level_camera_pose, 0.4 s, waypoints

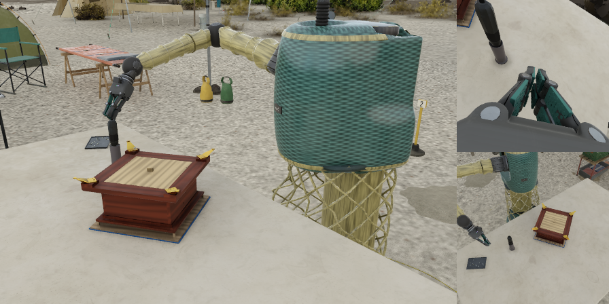R -492 493 1668, -34 72 -60, -87 0 49, 6. Base. Camera 661, 0 37 93, 100 1 0
R377623667466572440413500549006 B500500500

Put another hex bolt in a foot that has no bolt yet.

R396605644469582452416500554000
